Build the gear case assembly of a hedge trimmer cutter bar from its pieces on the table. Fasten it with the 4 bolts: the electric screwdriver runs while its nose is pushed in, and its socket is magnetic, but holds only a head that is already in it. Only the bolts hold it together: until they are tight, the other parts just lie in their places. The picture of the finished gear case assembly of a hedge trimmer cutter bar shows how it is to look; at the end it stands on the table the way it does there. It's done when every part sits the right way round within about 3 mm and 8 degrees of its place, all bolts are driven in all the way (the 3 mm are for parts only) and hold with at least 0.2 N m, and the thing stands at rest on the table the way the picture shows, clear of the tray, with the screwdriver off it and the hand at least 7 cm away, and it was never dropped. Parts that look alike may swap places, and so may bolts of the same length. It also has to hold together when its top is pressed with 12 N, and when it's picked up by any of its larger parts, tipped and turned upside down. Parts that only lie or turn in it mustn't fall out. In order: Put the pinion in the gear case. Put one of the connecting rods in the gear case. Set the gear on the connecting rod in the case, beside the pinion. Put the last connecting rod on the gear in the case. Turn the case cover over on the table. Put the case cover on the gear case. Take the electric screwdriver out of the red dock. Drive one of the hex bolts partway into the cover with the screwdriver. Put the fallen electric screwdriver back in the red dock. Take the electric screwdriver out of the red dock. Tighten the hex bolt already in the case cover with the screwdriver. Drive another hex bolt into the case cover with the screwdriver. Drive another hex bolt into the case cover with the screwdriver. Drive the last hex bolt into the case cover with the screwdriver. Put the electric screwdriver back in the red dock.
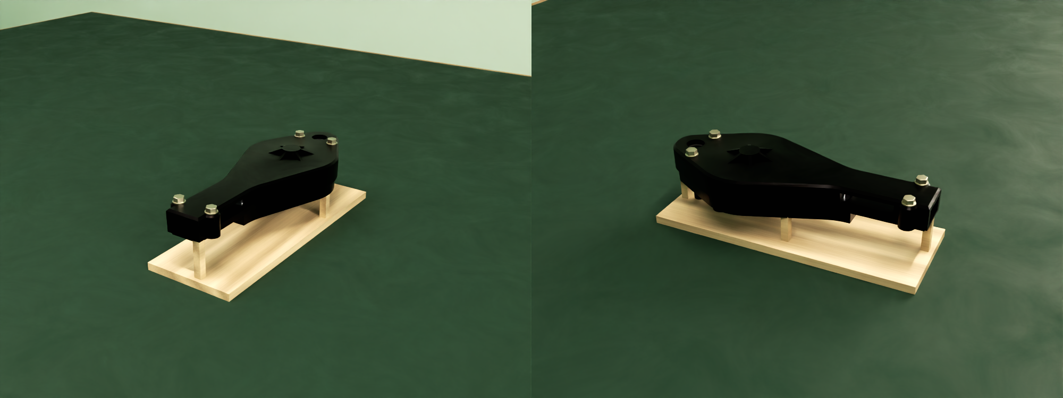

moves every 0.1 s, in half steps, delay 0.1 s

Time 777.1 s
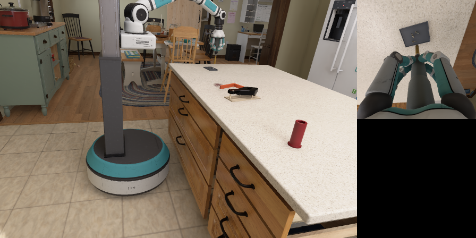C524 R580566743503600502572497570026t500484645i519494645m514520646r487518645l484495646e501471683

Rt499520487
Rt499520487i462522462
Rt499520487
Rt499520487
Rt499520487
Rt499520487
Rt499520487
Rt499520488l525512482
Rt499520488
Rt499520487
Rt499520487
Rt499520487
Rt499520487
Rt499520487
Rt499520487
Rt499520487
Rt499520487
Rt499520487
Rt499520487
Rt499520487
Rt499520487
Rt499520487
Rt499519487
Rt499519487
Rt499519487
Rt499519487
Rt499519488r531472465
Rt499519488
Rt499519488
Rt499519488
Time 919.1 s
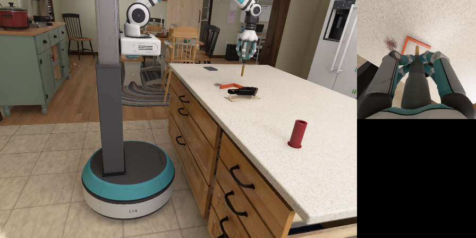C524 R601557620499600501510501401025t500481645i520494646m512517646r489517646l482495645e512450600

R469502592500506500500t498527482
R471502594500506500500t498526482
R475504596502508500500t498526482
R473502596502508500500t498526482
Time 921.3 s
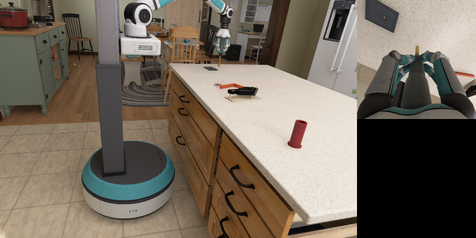C524 R581562700499600501491501400025t500481645i520494646m512517646r489517646l482495645e507467636

Rt498526483 B500515500
Rt498526483 B500529501
Rt498526483 B500541501
Rt498526483 B500549501
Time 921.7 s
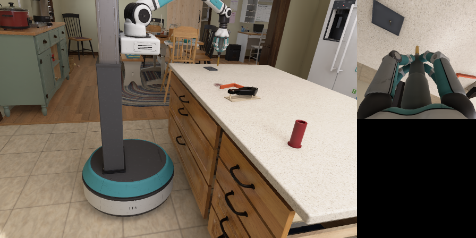C524 R578561710499600502491502400025t500481645i520494646m512517646r488517646l482495645e504467647

Rt497526483 B500552501
Rt497526483 B500549501
Rt497526483 B500543501
Rt497526483i458515459m477463461l537514468 B500533501
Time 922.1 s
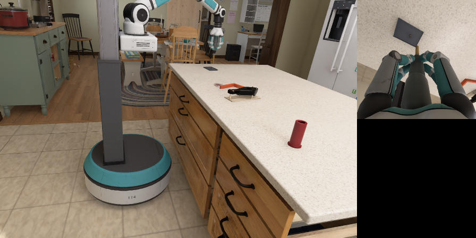C524 R572562732499600501491501400025t500481645i520494646m512517646r488517646l482495645e499467668

Rt497526483 B500520500
Rt497526483
Rt497526483
Rt497526483
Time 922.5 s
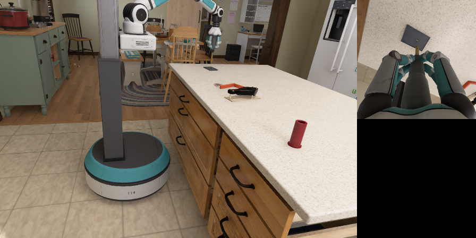C524 R571561736499600502491501400025t500481645i520494646m512517645r489517646l482495645e498467672

R496496502t497526483
Rt497526483
Rt497526483l538513468
Rt497526483
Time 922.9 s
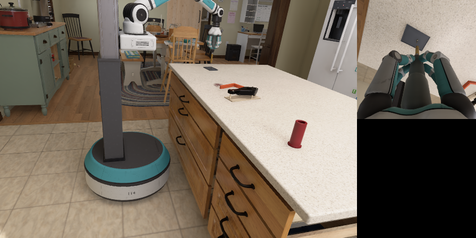C524 R571562737499600501491501400025t500481645i520494646m512517645r489517646l482495645e498467673

Rt497526483
Rt497526483
Rt497526483
Rt497526483r524471471
R498498498t497526483
R498508498t497526483
R498516500t497526483
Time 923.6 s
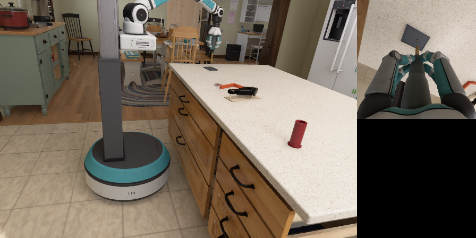C524 R571562737499600501491501400025t500481645i520494646m512517645r489517646l482495645e498468673

R498518500t497526483
R498512498500502498500t497526483
R498504496t497526484
Rt497526484
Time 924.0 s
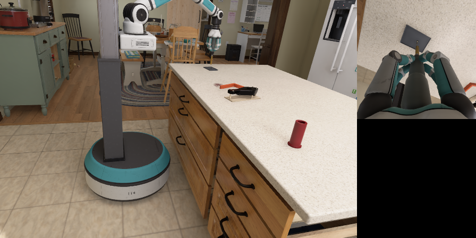C524 R571566737499600501490501400025t500481645i520494646m512517645r489517646l482495645e498469674

Rt497526483
Rt497526483
Rt497526483
Rt497526483
Rt497526483
Rt497526483r524471472
Rt497526483
Rt497526483
Rt497526483
Rt497526483
Rt497526483
Rt497526483
Rt497526483
Rt497526483
Rt497526483
Rt497526483
Rt497526483
Rt497526483
Rt497526483
Rt497526483
Rt497526483
Rt497526483m477463460
Rt497526483
Rt497526483
Rt497526483
Rt497526483
Rt497526483
Rt497526483
Rt497526483
Rt497526483
Rt497526483i458515458
Rt497526483
Rt497526483
Rt497526483
Rt497526483
Rt497526483
Rt497526483
Rt497526483
Rt497526483
Rt497526483
Rt497526483
Rt497526483
Rt497526483
R500498500t497526483m477462460
R502506502t497526483l538513467
R504516506502498500500t497526483
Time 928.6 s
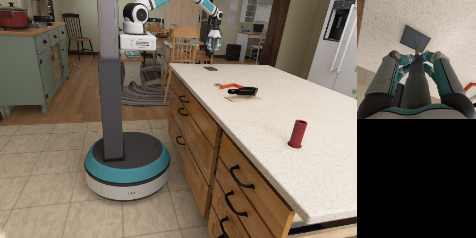C524 R571567737500600501490501400025t500481646i520494646m512517645r489517646l482495645e499470674

R506522508t497526483
R508520506502500500500t497526483
R504514502t497526483
R502506500t497526483
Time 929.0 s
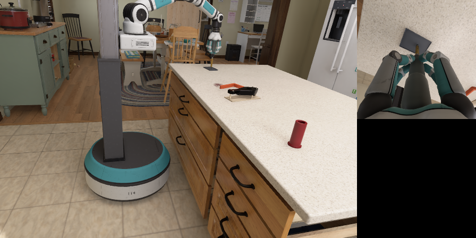C524 R573572739499600502491502400025t500480646i520494646m512517645r489517646l482495645e500475675

R498504498t497526483
R498502498t497526483
R498502498t497526483
R500502498t497526483
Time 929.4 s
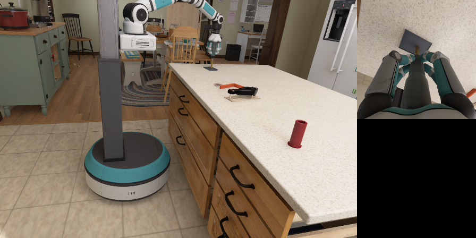C524 R573574739499600502491502400025t500481646i520494646m512517645r489517646l482495645e501476676

R500502496502498500500t496526483
R500502496502490500500t496526483
R500500498500476500500t496526483
R500500498500458498500t496526483
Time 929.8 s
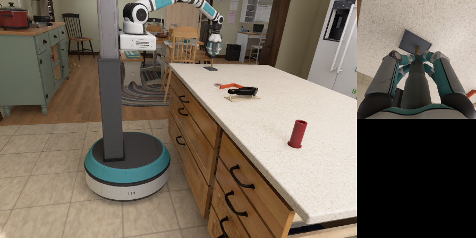C524 R574574739499600503496503400025t500481646i520494646m512517645r488517646l482495645e501476675

R500500498500440498500t496526483r524471473
R502500498500430498500t496526483
R502500500498426498500t496526483
R500500498498424498500t496526483
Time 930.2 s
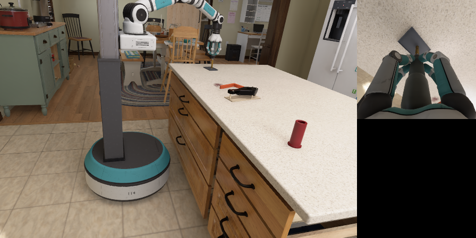C524 R574574740500600502541502409025t500481646i520494646m512517645r488517646l482495645e501477676

R500500498500424498500t496526483
R500500498500426498500t496526483
R502500498500426500500t496526483
R502498498498426500500t496526483
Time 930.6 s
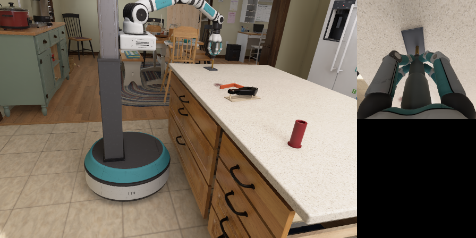C524 R575574740500600501584500445025t500481646i520494646m512517645r488517646l482495645e501478676

R502498498498426500500t496526483
R500498498500424500500t496526483
R502498498500424500500t496526483
R502498500500426500500t496526483
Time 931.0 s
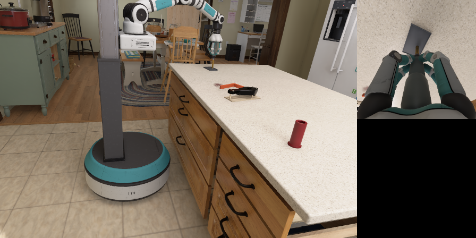C524 R575574740500600500600500499025t500481646i520494646m512517645r488517646l482495645e502479677

R502500500498426500500t496526483
R502500500498426500500t496526483
R502500498500426500500t496526483
R502498498500426500500t496526483l538514467
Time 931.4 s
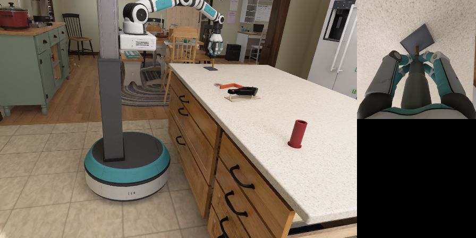C524 R576574740500600499585500552025t500481646i520494646m512517645r488516646l482494645e502481677

R502498498498426500500t496526483
R502500498498426500500t496526483
R502500498498428500500t496526483
R502500498498436500500t496526483
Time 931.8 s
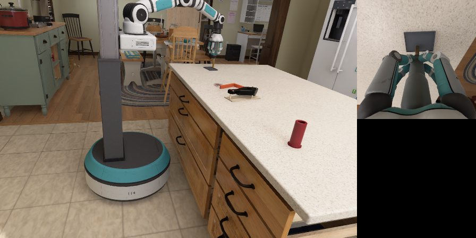C524 R577574740501600498544501590025t500481646i520494646m512517645r488517646l482495645e502483677

R500500498500454502500t496526483
R500498498500472502500t496526483
R500492498500488500500t496526483
R500486498t496526483
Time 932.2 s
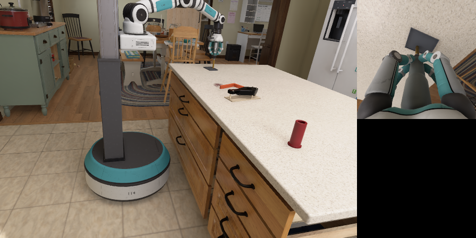C524 R578574741500600498515502599025t500481646i520494646m512517645r488517646l482495645e503484678

R500476496t496526483l538513467
R500472496t496526483
Rt496526483
Rt496526483
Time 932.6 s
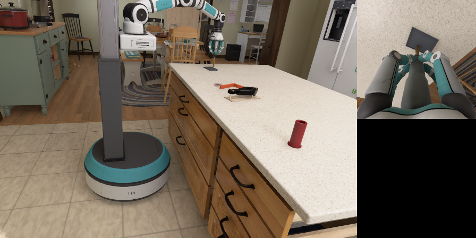C524 R578570740501600498515502599025t500481646i520494646m512517645r489517646l482495645e502482677

Rt496526483
Rt496526483
Rt496526483
Rt496526483
Rt496526483
R498494496500498500500t496526483
R492494496494494494500t496526483m478462459
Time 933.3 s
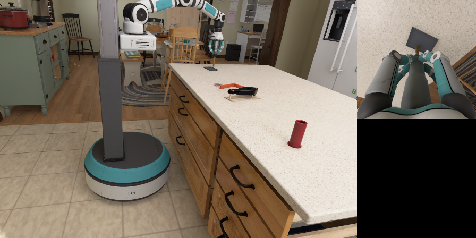C524 R578570740501600498514502599025t500481646i520494646m512517645r489517646l482495645e502482677

R486494495485490489500t496526483
R480496495477484483500t496526483
R478498493471478478500t496526483
R473500491467476476500t496526483
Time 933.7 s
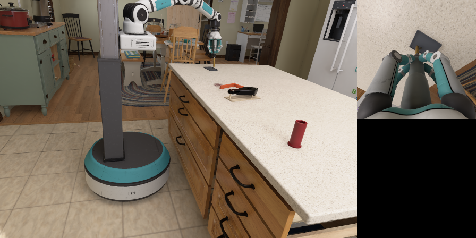C524 R575571739514598483504517598025t500480646i520494646m512517645r489517646l482495645e497479681

R471500492467474478500t496526483i458516459
R471502490467472478500t496526483
R469502490467472476500t496526483
R469502490467472476500t496526483
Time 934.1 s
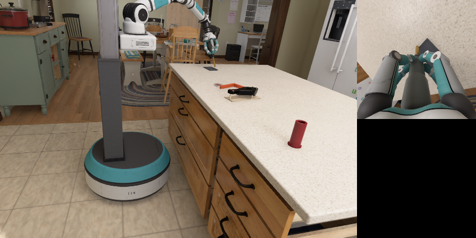C524 R570572737535587464489541590025t500480646i520495646m512517645r489517646l482495645e489475686

R469502490467470478500t496526483
R471504490467466480500t496526483l538512467
R469504490467466480500t496526483m477463460
R469504488469464480500t496526483
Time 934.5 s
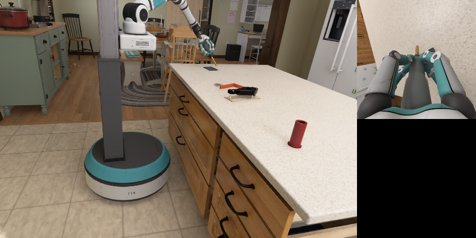C524 R564573735558569456478565573024t500480646i520495646m512517645r489517646l482495645e482473690

R469502488469462480500t496526483
R469504488469462482500t496526483
R471506490471462484500t496526483r523471473
R471506488471460486500t496526483
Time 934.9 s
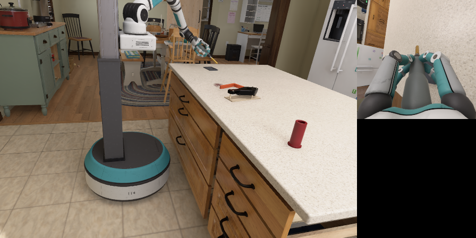C524 R559574733578550463470583548024t500481646i520495646m512517645r489517646l482495645e476470692

R471504486471460488500t496526483l539512467
R471504486473460489500t496526483i458515459
R473502487477460489500t496526483
R473500485479462491500t496526483
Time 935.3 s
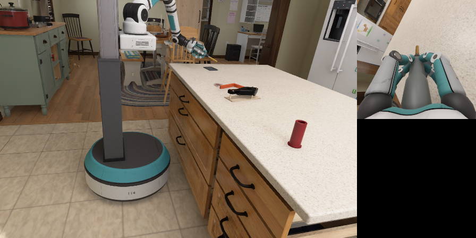C524 R553575731591536480467592520024t500481646i520495646m512517645r489517646l482495645e472467692

R473500485480462493500t496526483
R475500485482462495500t496526483
R477500483484464497500t496526483l539511467
R477502483484464499500t496526483
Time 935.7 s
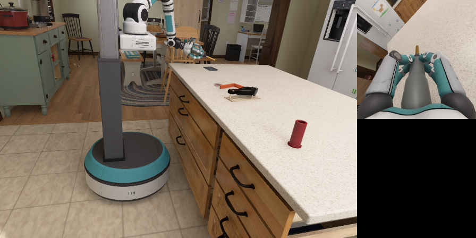C524 R548576729595531502469595497024t500481646i520495646m512517645r489517646l482495645e471462690

R475502485486464499500t496526483m476463460
R475502485488464501500t496526483
R477502487490466503500t496526483i458514459
R479514487492468502500t496526483m477463460
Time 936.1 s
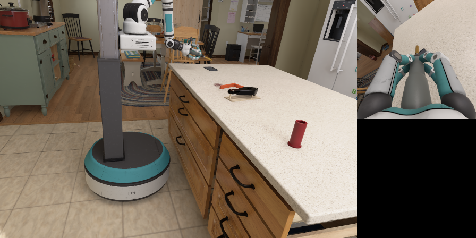C524 R543577727591533525471594480024t500481646i520495646m512517645r489516646l482495645e472458686

R481528487494470502500t496526483
R490546493496482502500t496526483
R502554500500494500500t496526483l539512466
R510542503t496526483
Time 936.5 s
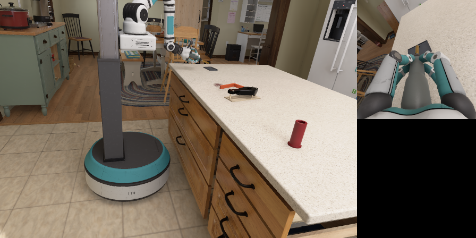C524 R541586726586535536474593473024t500481646i520495646m512517645r489516646l482495645e478464688

R516522503t496526483
R512506501t496526483
Rt496526483
Rt496526483
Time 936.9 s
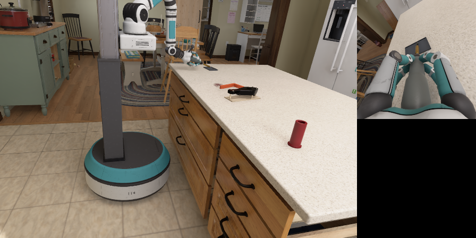C524 R543590727586535537474593473024t500481646i520495646m512517645r489516646l482495645e480468689

Rt496526483
Rt496526483
Rt496526483i457513459
Rt496526483
Rt496526483
Rt496526483
Rt496526483
Rt496526483
Rt496526483
Rt496526483
Rt496526483
Rt496526483
Rt496526483
Rt496526483
Rt496526483
Rt496526483i457513459
Rt496526483
Rt496526483
Rt496526483
Rt496526483
Rt496526483
Rt496526483
Rt496526483
Rt496526483i457512459
Rt496526483
Rt496526483
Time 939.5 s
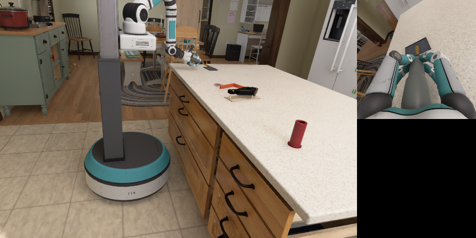C524 R543590727586535536474593473024t500480646i520495646m512517645r489516646l482495645e480468689

Rt496526483m477464461
Rt496526483
Rt496526483
Rt496526483
Rt496526483
Rt496526483
Rt496526483r522471474
Rt496526483
Rt496526483
Rt496526482l540511465
Rt496526482
Rt496526482
Rt496526483l539511466
Rt496526483
Rt496526483
Rt496526482l540511465
Rt496526482
Rt496526483l540511466
R504498496498496500500t496526482l539511466
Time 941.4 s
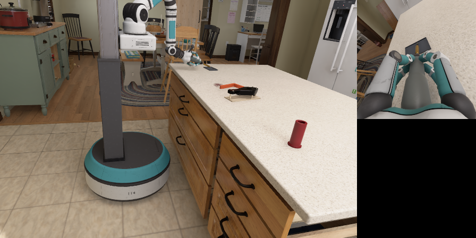C524 R543590727586535536474593473024t500480646i520494646m512517645r489516646l482495645e480468689

R512500493496492500500t496526483
R518504493496490500500t496526483
R520506493494488498500t496526482
R520506495496488498500t496526482
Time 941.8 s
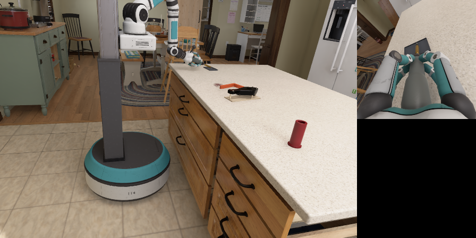C524 R547591726584536541476592468024t500480646i520494646m512517645r489516646l482495645e484469686

R516502499498494500500t496526483l540511466
R508500502t496526483
R502498500t496526483
Rt496526482
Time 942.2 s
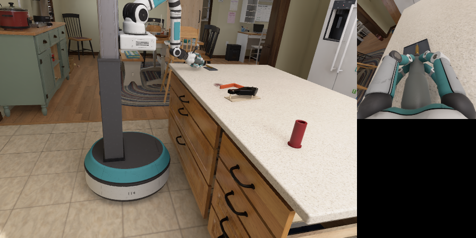C524 R550592727583536543477592467024t500480646i520494646m512517645r489516646l482495645e487469685

Rt496526482
Rt496526482
Rt496526482
R500496498t496526482
R502496500t496526482
R504498502t496526482l540510466
R504498502t496526482
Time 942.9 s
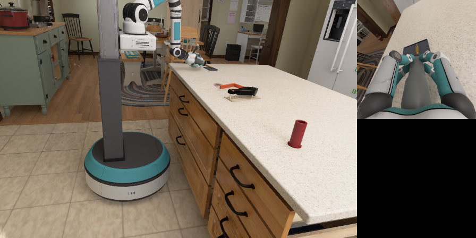C524 R550592727583536543477592467024t500480646i520494646m512517645r489516646l482495645e487470685

R504496502t496526482
R504494502t496526483
R504496502t496526483l539511467
R502498500t496526483
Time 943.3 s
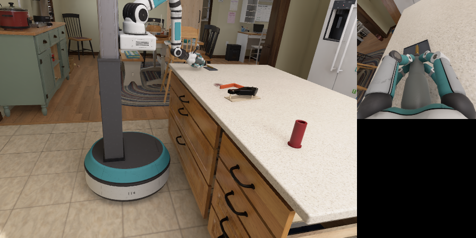C524 R551592728583536543477592467024t500480646i520495646m512517645r489516646l482494645e487470685

R500502496t496526482m477465462l539511466
R500502496t496527482l540511466
R500502498t496526482
Rt496526483l539511467
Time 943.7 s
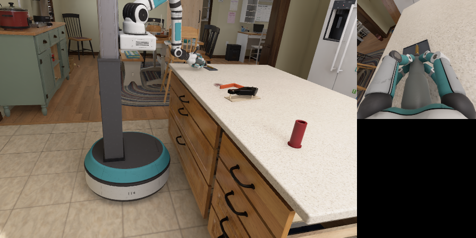C524 R552593728583536543477592467024t500481646i520495646m512517645r489516646l482494645e488471685

Rt496526483
Rt496526483
Rt496526482l539511466
Rt496526482
Rt496526483
Rt496526483
Rt496526483
Rt496526483
Rt496526483i457511460
Rt496526483
Rt496526483
Rt496526483
Rt496526483
Rt496526483
R500496498t496526483
R502496500t496526483
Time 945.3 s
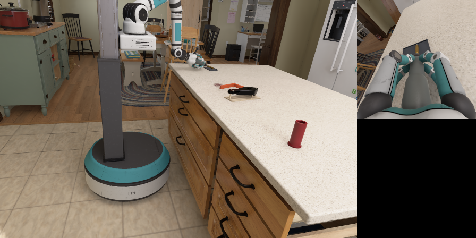C524 R552594728583536543477592467024t500481646i520495646m512517645r489516646l482495645e488471685

R504496502t496526483
R504496502500500498500t496526483
R504496502t496526483
Rt496526483l539511467
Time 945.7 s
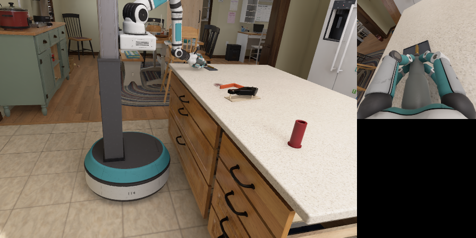C524 R553593729583535543478592467024t500481645i520495646m512517645r489516646l482495645e488472685

Rt496526483
R500498500502498500500t496526482i457511459
R500496500t496526482
R498492498500500500500t496526482l539511466
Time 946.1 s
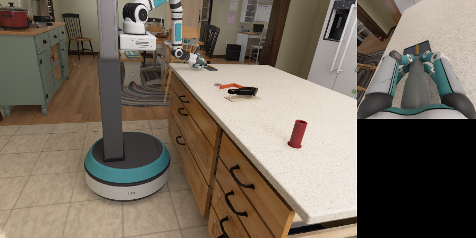C524 R553593729583535544478592467024t500481645i520495646m512517645r489516646l482495645e488472685

R494490496t496526482
R490490495t496526483l539511467
R481490489t496527482
R471488484t496527483i457510460
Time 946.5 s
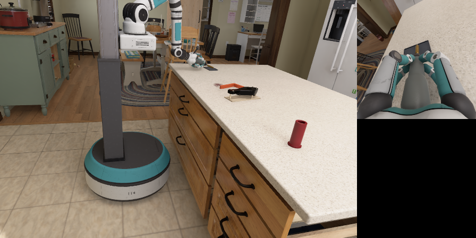C524 R551592728583535544478592467024t500481646i520495646m512517645r489516646l482495645e487470685

R469488482t496527482
R477490487t496527482
R488492493t496527482
Rt496527482
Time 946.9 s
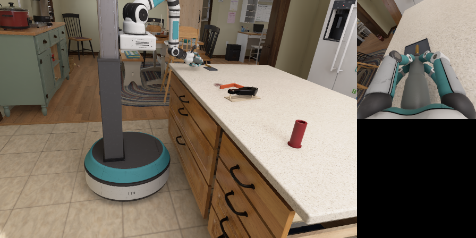C524 R546591725583535544478592467024t500481646i520495646m512517645r489516646l482495645e485468685

Rt496527482
Rt496527482
Rt496527482l539512466
Rt496527482
Rt496527482
Rt496527482l539511466
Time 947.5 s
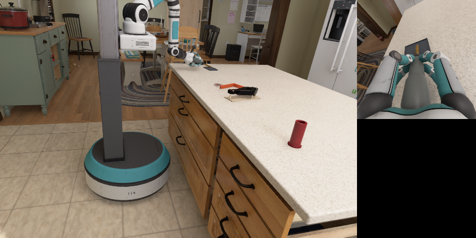C524 R546591725583535544478592467024t500481646i520494646m512517645r489516646l482495645e485468685

Rt496527482
Rt496527482
Rt496527482
Rt496527482
Rt496527482
Rt496527482
Rt496527482
Rt496527482
Rt496527482m478465463
Rt496527482
Rt496527482
Rt496527482
Rt496527482
Rt496527482
Rt496527482
Rt496527482
Rt496527482
Rt496527482
Rt496527482l540511466
Rt496527482
Rt496527482
Rt496527482
Rt496527482
Rt496527482
Rt496527482
Rt496527482
Rt496527482
Rt496527482
Rt496527482
Rt496527482i457510460
Rt496527482
Rt496527482
Rt496527482
Rt496527482
Rt496527482
Rt496527482
Rt496527482
Rt496527482
Rt496527482
Rt496527482
Rt496527482
Rt496527482m477465464
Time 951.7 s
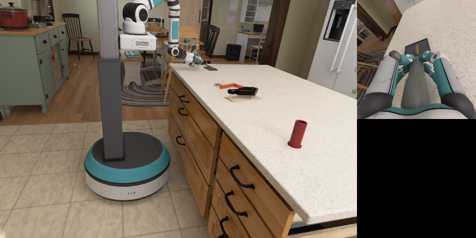C524 R546591725583535544478592467024t500481646i520494646m512517645r489516646l482495645e485468685

Rt496527482
Rt496527482
Rt496527482
Rt496527482
Rt496527482l540510466
Rt496527482
Rt496527482
Rt496527482
Rt496527481
Rt496527481
Rt496527481
Rt496527482
Rt496527482m478465464
Rt496527482
Rt496527482l540511466
Rt496527482
Rt496527482
Rt496527482
